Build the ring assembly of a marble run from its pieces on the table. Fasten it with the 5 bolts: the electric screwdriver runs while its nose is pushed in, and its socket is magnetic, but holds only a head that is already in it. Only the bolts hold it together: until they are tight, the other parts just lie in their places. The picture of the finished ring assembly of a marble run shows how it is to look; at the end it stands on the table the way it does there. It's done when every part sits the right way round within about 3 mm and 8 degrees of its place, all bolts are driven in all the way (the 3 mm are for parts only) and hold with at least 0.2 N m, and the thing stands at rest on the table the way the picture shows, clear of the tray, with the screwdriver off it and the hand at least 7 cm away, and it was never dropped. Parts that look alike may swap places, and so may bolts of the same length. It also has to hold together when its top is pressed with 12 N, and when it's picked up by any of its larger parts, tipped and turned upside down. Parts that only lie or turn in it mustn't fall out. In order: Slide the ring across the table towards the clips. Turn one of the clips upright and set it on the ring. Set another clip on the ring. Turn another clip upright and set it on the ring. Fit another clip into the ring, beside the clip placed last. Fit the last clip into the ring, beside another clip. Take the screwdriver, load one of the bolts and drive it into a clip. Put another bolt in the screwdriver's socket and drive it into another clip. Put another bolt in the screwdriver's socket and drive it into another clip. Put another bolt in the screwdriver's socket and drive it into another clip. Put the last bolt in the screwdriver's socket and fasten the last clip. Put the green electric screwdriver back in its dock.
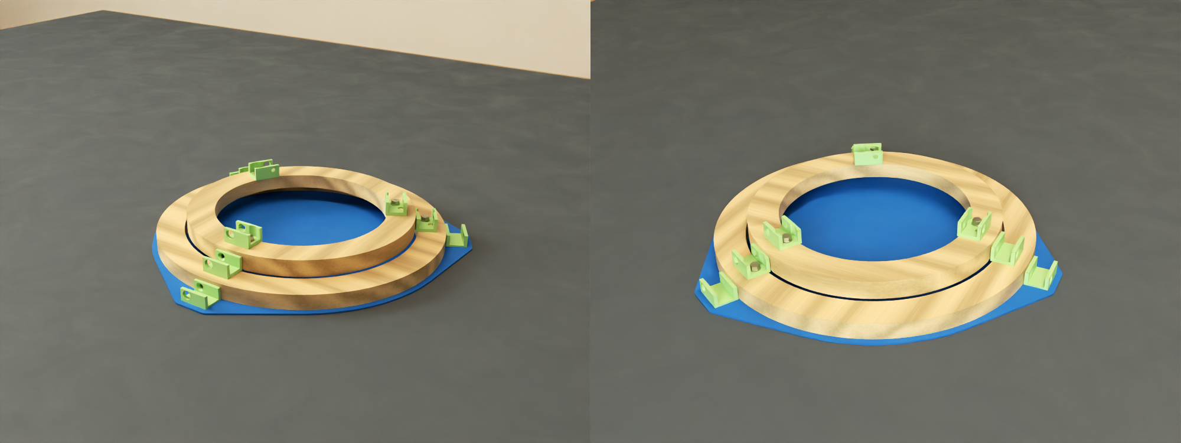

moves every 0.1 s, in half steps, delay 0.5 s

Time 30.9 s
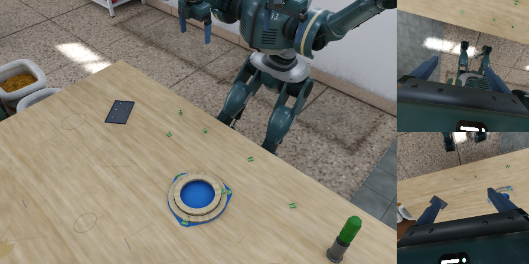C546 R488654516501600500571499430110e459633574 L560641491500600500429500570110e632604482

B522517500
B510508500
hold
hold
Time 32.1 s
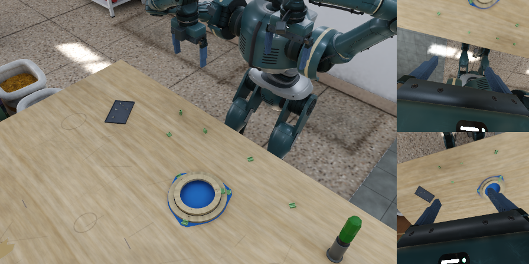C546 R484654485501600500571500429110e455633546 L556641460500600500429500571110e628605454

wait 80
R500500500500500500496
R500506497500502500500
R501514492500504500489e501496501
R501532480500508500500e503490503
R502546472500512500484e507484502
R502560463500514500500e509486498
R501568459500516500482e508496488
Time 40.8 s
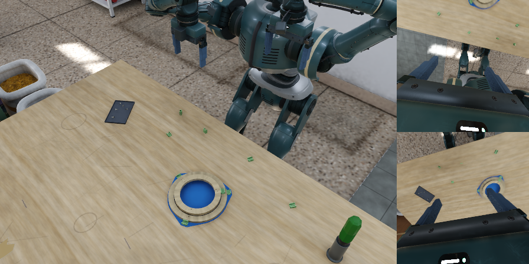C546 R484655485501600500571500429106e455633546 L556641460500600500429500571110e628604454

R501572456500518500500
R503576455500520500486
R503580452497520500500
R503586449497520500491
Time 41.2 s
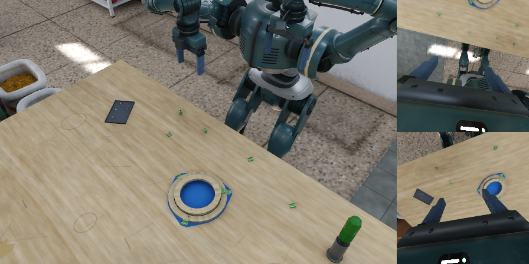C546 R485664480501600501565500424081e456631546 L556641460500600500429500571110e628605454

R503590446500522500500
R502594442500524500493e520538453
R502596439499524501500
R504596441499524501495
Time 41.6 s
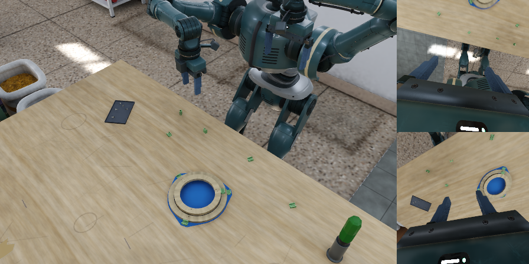C546 R485680470501600500554500416058e458635539 L556641460500600500429500571110e628604454

R504596441500524500500
R502596439499526499500
R502594436497526500500
R502592436499526501500
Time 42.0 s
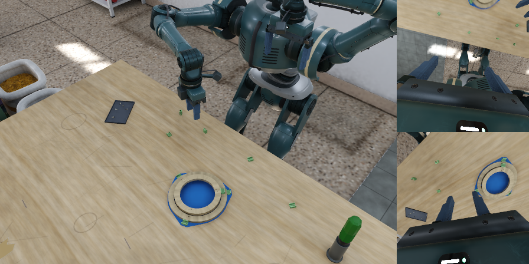C546 R485699458501600501539500408044e462644529 L556641460500600500429500571110e628604454

R504586438499524501500
R503580446499522501503
R501566462499516501500
R501552477499510501500
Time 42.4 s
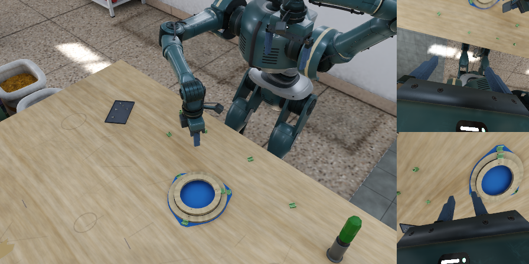C546 R486719446501600500522500402039e470656519 L556641460500600500429500571110e628604454

R501532489497504500496
R500518494
R499508499500500500500
hold
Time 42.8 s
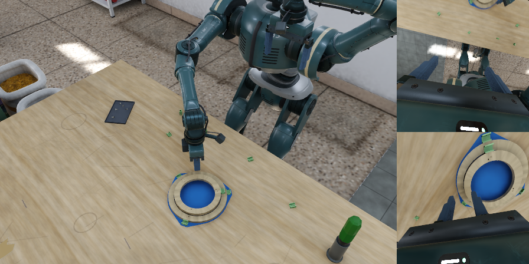C546 R487736435501600501506500400042e484668509 L556641460500600500429500571110e628604454

hold
hold
hold
hold
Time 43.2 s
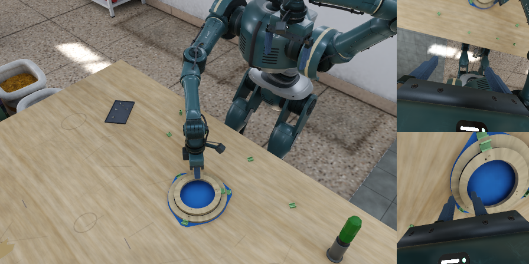C546 R487741434501600500504500400038e488671508 L556641460500600500429500571110e628604454

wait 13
R500502500
R500504500
R499508499
R499514499
R499522499
R499526499
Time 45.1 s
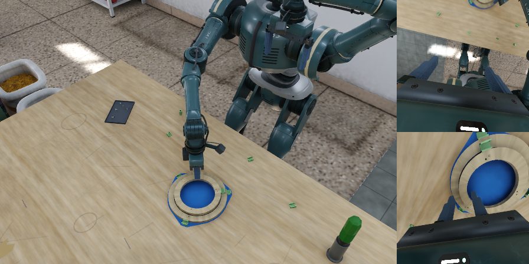C546 R487741434501600500504500400038e488671508 L556641460500600500429500571110e628604454

R499524499
R499520499
R500516500
R500510500
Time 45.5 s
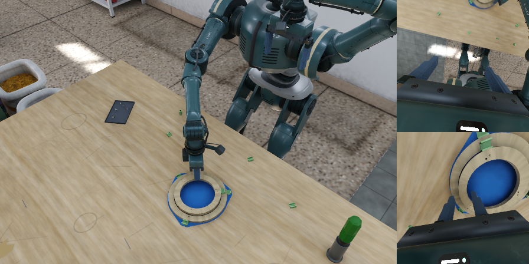C546 R487743434501600500504500400038e490673507 L556641460500600500429500571110e628604454

R499506501
hold
hold
hold
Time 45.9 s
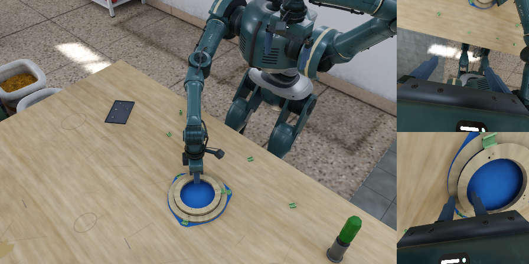C546 R486748433501600500504500400038e493676506 L556641460500600500429500571110e628604454

R500500500500500500462
hold
hold
hold
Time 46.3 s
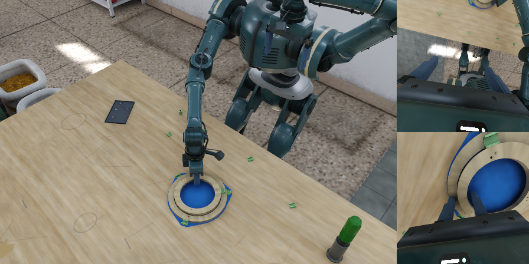C546 R486749433501600500504500400038e493677506 L556641460500600500429500571110e628604454

hold
hold
hold
hold
hold
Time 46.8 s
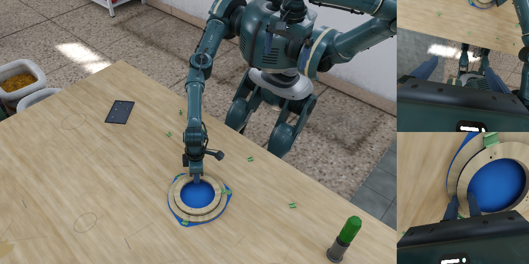C546 R486749433501600500504500400021e493677506 L556641460500600500429500571110e628604454

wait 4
R500498500
R500496500
R500492503
R501488504
R505486514
R508486525
R508492539
R511496549
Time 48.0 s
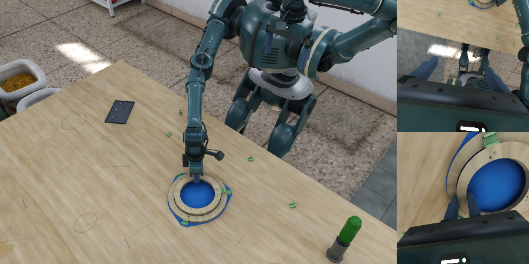C546 R486749433501600500504500400021e493676506 L556641460500600500429500571110e628604454

R515498556
R516498558
R515500556
R514500557
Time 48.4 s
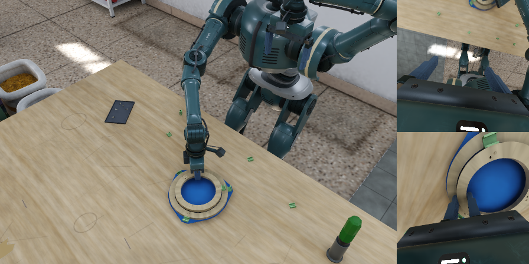C546 R487746437500600500504500400021e482673511 L556641460500600500429500571110e628604454

R515498556
R515498556e467480529
R514498555 Le499502501
R514500557
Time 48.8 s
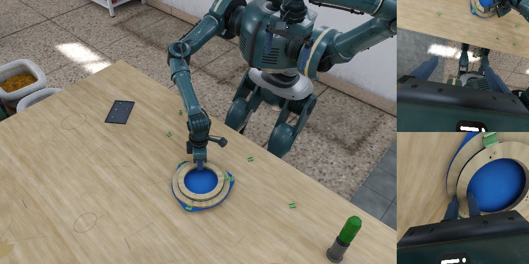C546 R490746449500600500504500400021e469669519 L556641460500600500429500571110e628604454

R514498555
R514504552
R512502540
R508506530
